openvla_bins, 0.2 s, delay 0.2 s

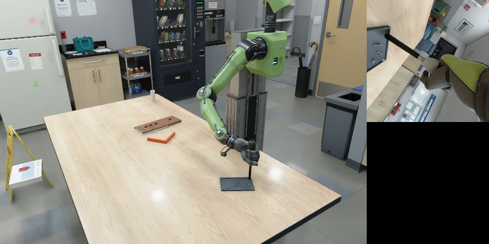R 302 172 1190, 3 46 -89, 100 0 3, 0, tips 35 63 103, 20 36 70, 5 35 69, -9 32 64. Base. Camera 778, -4 -92 -40

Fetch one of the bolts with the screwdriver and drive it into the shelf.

128 126 127 128 127 127 0 128 128 128 128 128 128 128 128 128 128 128 128 128 128 128
